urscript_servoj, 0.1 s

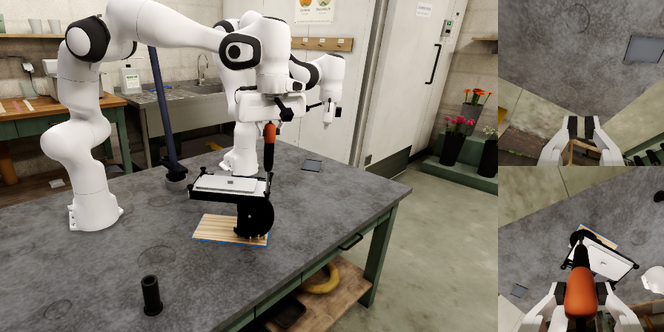R joints 39 13 -2 92 -1 74 -123, 569 21 403, 3 -1 -100, -35 -94 0, 34. L joints -31 -25 10 149 5 56 10, 429 500 300, 0 0 -100, -57 82 0, 8. Camera 1133 -550 649, -69 60 -41, 65 76 2
servoj([0.6883, 0.2246, -0.0435, 1.5983, -0.0158, 1.2978, -2.1380]) # right
rq_move(146) # right
servoj([-0.5407, -0.4401, 0.1718, 2.6022, 0.0923, 0.9755, 0.1710]) # left
rq_move(228) # left

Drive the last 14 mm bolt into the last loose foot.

servoj([0.6886, 0.2236, -0.0436, 1.6096, -0.0169, 1.2843, -2.1369]) # right
rq_move(255) # right
rq_move(226) # left
